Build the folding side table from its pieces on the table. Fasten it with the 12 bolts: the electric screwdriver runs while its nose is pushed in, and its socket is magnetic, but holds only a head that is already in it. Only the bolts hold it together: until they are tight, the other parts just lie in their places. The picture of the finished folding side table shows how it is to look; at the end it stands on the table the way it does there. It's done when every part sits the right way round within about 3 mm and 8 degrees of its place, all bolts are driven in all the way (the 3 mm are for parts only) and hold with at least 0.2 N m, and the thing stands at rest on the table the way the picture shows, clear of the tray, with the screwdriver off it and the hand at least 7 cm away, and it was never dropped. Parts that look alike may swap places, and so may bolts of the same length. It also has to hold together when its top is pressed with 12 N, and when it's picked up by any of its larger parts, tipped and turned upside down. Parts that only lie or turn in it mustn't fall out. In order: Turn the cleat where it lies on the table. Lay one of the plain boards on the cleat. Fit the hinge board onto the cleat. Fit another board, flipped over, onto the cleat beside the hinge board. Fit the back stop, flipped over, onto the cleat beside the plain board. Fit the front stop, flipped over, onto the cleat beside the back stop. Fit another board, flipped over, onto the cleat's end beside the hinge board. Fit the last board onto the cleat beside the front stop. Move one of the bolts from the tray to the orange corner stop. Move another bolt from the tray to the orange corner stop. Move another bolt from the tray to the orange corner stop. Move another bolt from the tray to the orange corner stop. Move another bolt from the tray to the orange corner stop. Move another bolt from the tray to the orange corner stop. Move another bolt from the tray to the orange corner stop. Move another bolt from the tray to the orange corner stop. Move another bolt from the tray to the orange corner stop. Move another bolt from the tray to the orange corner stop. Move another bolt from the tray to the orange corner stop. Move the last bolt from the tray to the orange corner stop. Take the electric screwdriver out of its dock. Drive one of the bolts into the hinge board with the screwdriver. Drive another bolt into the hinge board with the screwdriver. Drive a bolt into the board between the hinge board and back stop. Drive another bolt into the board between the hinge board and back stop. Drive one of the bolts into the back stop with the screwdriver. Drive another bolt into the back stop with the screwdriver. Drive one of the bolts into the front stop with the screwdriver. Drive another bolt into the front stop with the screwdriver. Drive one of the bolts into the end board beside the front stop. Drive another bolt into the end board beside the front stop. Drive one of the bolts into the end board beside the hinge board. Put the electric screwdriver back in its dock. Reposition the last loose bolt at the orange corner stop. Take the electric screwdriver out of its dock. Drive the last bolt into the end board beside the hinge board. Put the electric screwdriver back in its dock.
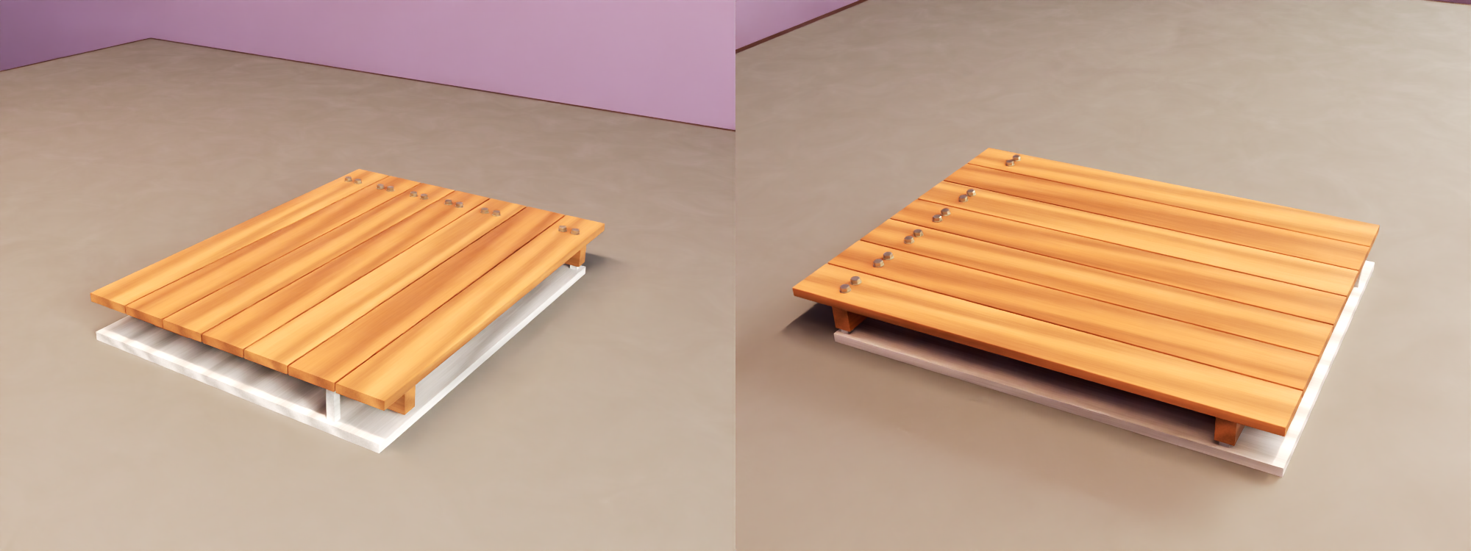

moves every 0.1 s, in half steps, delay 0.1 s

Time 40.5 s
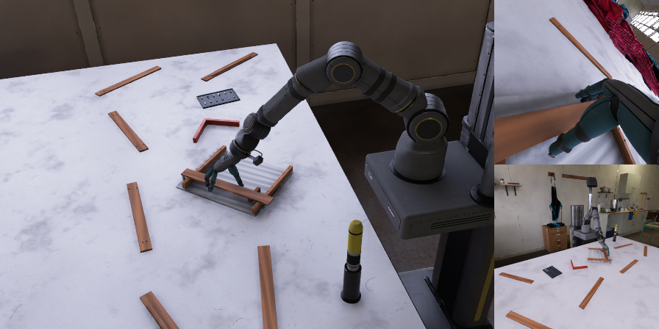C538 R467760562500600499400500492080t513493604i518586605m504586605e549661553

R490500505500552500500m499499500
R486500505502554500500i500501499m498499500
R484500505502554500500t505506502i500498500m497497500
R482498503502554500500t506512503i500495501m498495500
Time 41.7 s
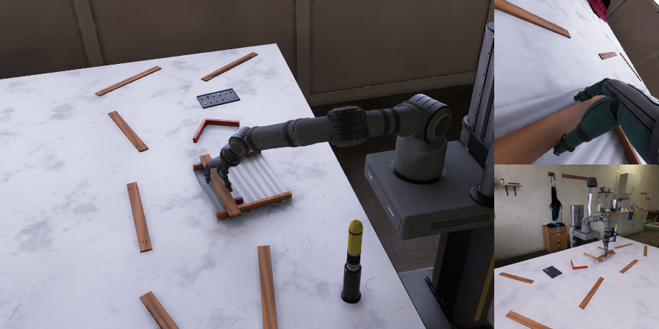C538 R461760565500600499426501567074t508497605i518581607m505587605e546684516

R499500516500552500500t505508502i500499500m498495500
R501500514500544500500t505507502
R501500512500526500500t505501500i500502499m498498500
R501496508500504500500t505495499i500507498m498501500
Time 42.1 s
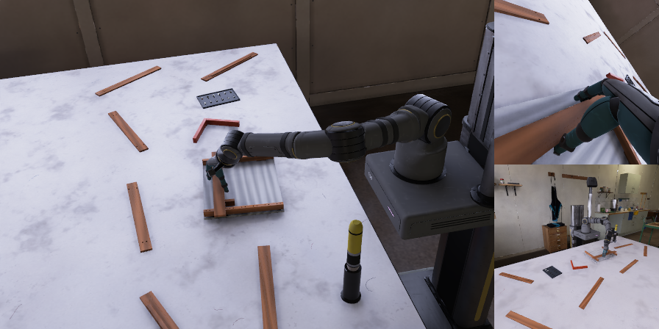C538 R460760568500600499448501585073t508497605i517580607m505587605e545694515

R500490506502482500500t505492498i500509498m498503500
R500476502500466502500t505493498e508458497
R500460502500456500500t504494499m498502500
R500444502500454500500t501498500m499501500
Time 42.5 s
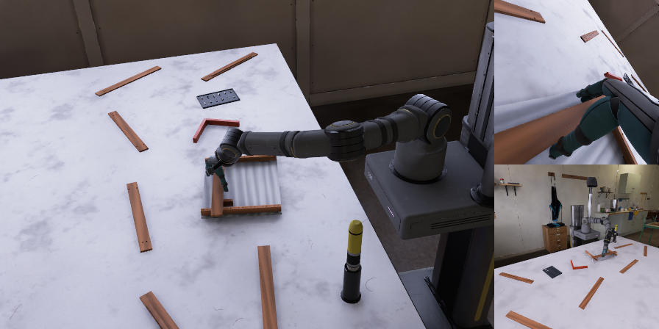C538 R460759568500600500443500582080t512491603i518589604m504589605e545691515

R500432504500454500500
R500424504500458500500
R500422502500460500500m501500500
R500426502500464500500
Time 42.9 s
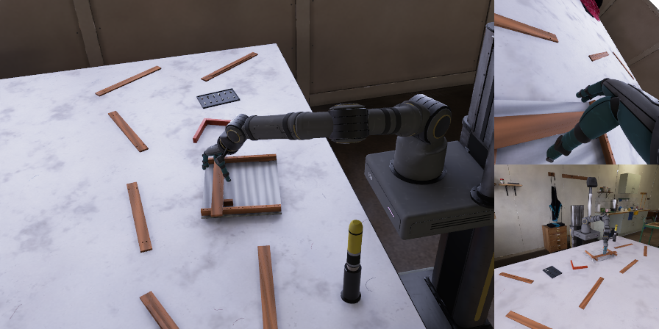C538 R460749568500600500423500564080t513489603i517588605m503590605e548676518

R500440502500470500500
R500458500500478500500
R500476500
hold
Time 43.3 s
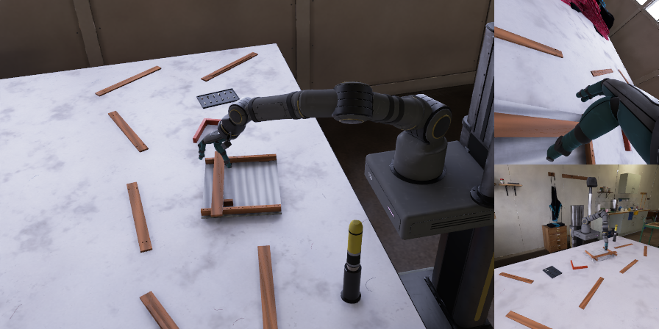C538 R460740568500600500415500552080t513489603i517588605m504590605e550669522

hold
hold
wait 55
B505502500
B516508500
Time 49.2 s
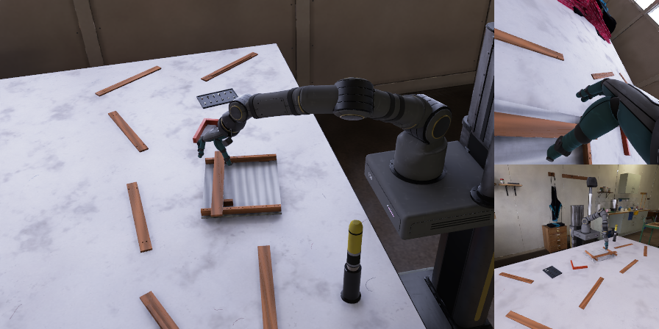C538 R460739568500600500413500550080t513489603i517588605m504590605e550668522

B531516500
B543522500
B548524500
R498500500 B545522500
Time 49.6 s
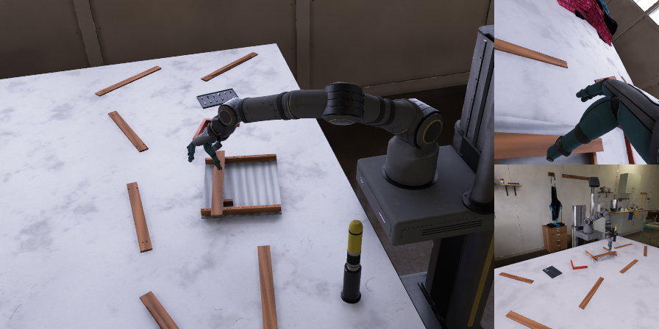C538 R451739561500600500413500550080t513489603i517588605m504590605e541668515

B535518500
B521510500
hold
hold
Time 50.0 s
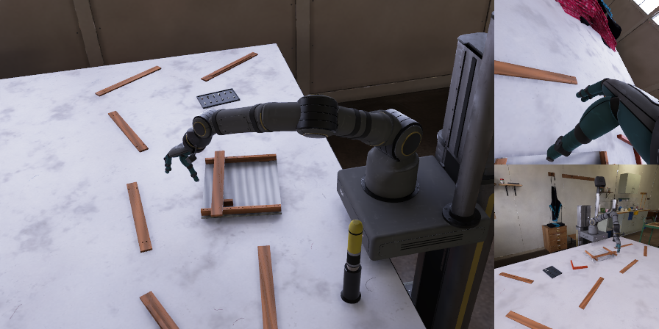C538 R437739551500600500413500550080t513489603i517588605m504590605e527668506

hold
hold
hold
hold
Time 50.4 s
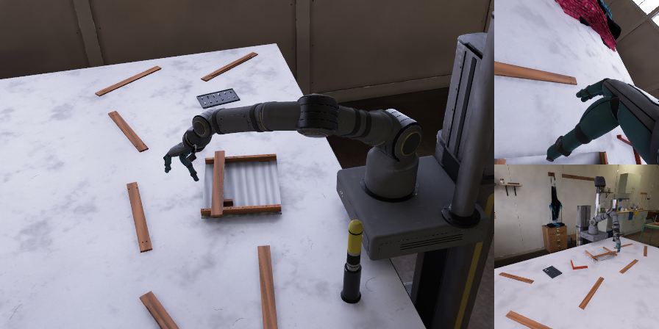C538 R438739552500600500413500550080t513489603i517588605m504590605e527668506

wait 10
R500502500t499503501i500497501m500497500
R502514500500494494500t499508502i500491501m500491500
R506528498497488488500t500512501i500489500m500488500
R509550491497476478500t500512500i500492499m500488500
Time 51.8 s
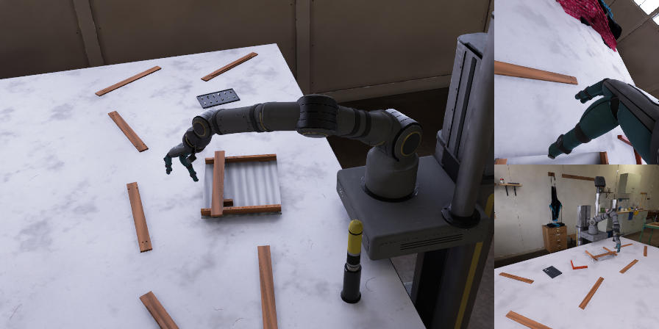C538 R438740552502600500412502548071t513496605i517579607m504582605e527669507

R513564487494464468500t500510499i500496498m500489500
R511560483490452465500t500503500m500495500
R507546483488444467500t500502500m500499500
R495524488486438477500t500509500i500494500m500498500
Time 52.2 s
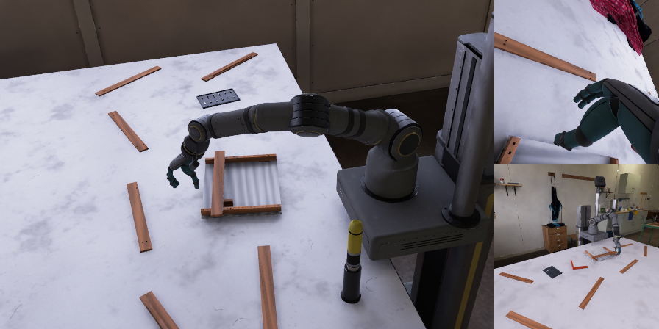C538 R440749549519598498406519528056t513504604i517575605m504573605e523671513

R484504497485434487500t501520498i500488499m500495499
R471478516488438501500t502529495i500481498m500490498
R462456533491442511500t500495500i500502500m499500500
R459430551495452518500
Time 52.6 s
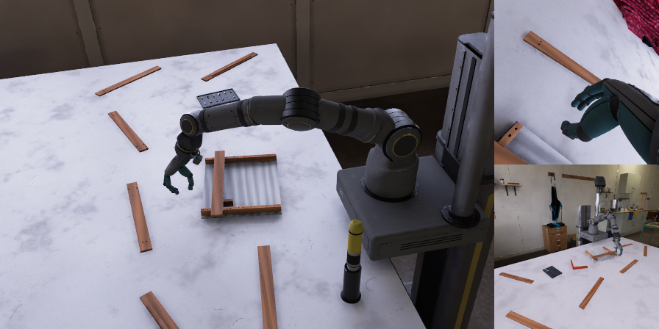C538 R438749549525597499403525498024t514526602i517560604m504566604e520673522

R460414563500462524500m500504501
R465404573502472526500
R469402580504480526500e506494554
R478402582506486526500
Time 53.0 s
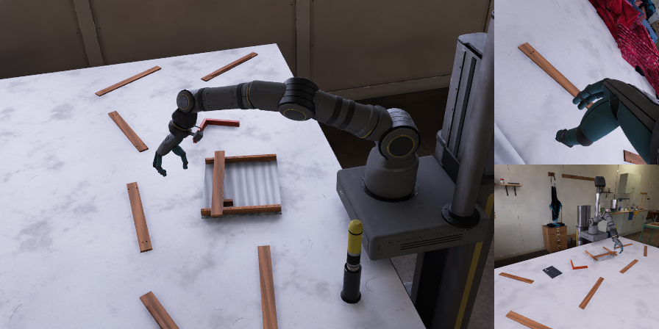C538 R432737559513599503404513477048t513509604i517570605m504570605e519673533

R485406579508488524500
R493422567507492520500
R497440550507494516500
R498464530
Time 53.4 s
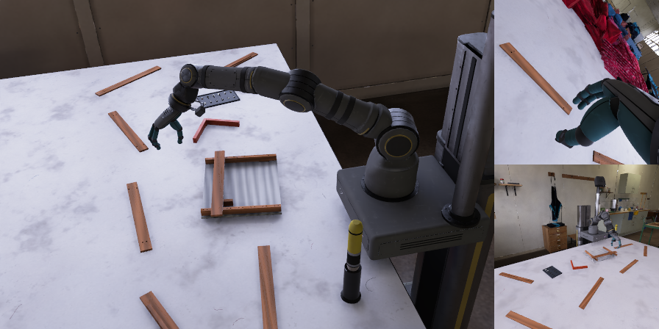C538 R429723571501600507404502471049t513508604i517571605m504570605e521671540

hold
hold
R500498502
hold
hold
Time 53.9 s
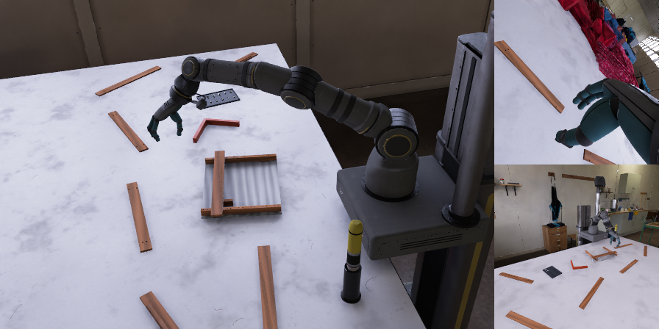C538 R429720573498600508404500470049t513508604i517571605m504570605e522670542

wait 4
Rt500496501i500504501m500493498
Rt500490501i498511501m500481488
Rt500485500i496513500m501469470
Rt500486498i496513498m501476464
Rt500491498m501488475
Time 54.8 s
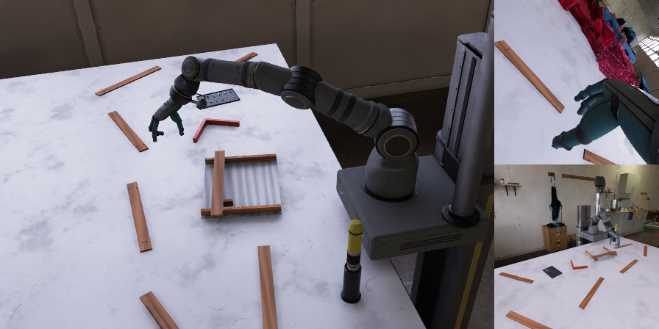C538 R429720573498600508404500470055t513496605i515584606m504543584e522670542

Rm501497489
Rm501499494
hold
Rm500500497
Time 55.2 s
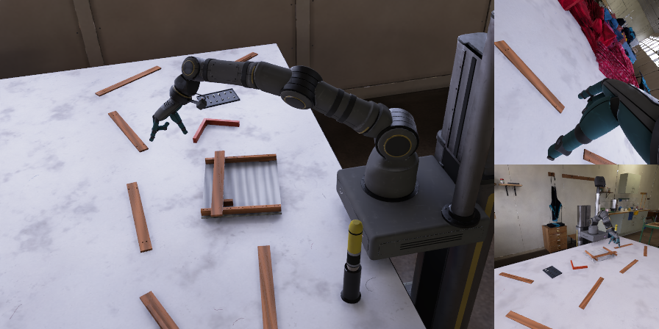C538 R429720573498600508404500470060t513490603i513589604m505537564e522670542

hold
hold
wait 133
B501508500
B502521500
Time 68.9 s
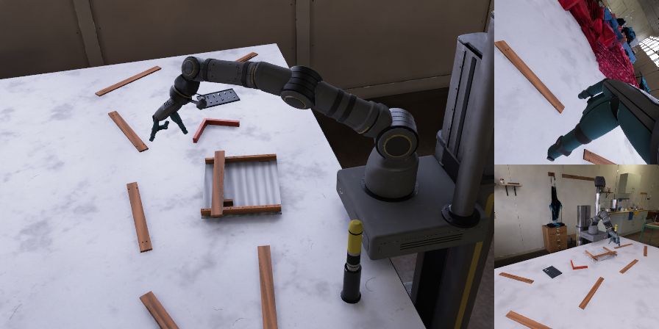C538 R429720573498600508404500470060t513490603i513589604m505537562e522670541

B503533500
B503533500
B502522500
hold
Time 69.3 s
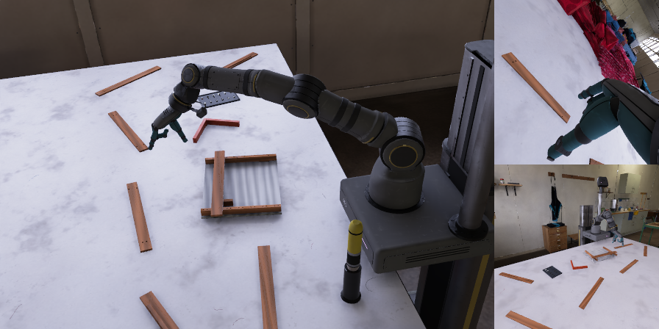C538 R430720561497600509405500470060t513490603i513589604m505537562e523670531

hold
hold
hold
hold
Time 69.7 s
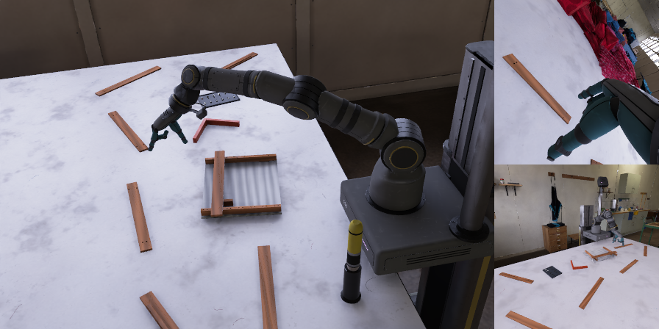C538 R430720561498600508404500470060t513490603i513589604m505537562e523670529

hold
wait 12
R500500494500498500500t500508500i500495501
R501504486502492498500t500512497i500490498
R504510466504484496500t500514490i500488493
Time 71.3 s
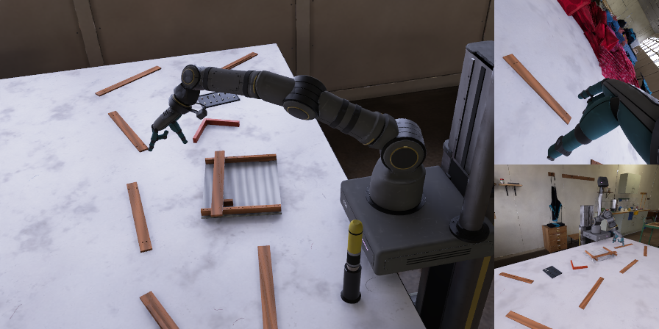C538 R430720561498600508405500470057t513492604i513587605m505537562e523670529

R504518446507472491500t500511488i500490488
R507524425509462489500t500504493i500498493
R510528413511456487500t500502496i500497494
R514528409511454485500t500505499i500495500m500500499
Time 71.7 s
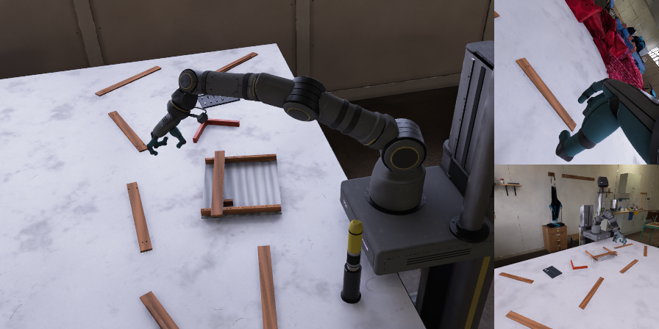C538 R430723553500599512410505457035t513507593i513573596m505537562e522670526

R514528407511452485500t500510498i501489499m500500497
R516526411511452487500t500500499i500500498m500500501
R518526415511452487500m500500501
R522524418509452489500
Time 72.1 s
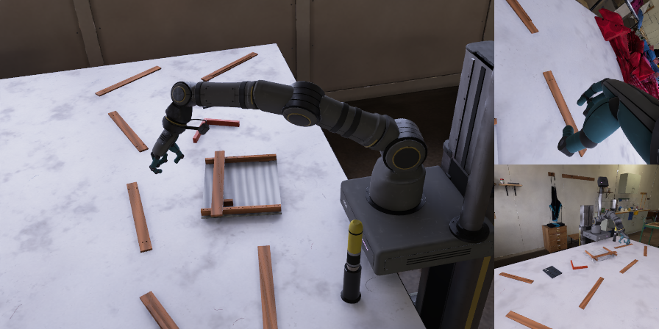C538 R432726540503598518422514439025t513513592i514566594m505537561e522670522

R525524420509452489500
R527524422509452489500
R527522422509454489500
R529522422507454489500
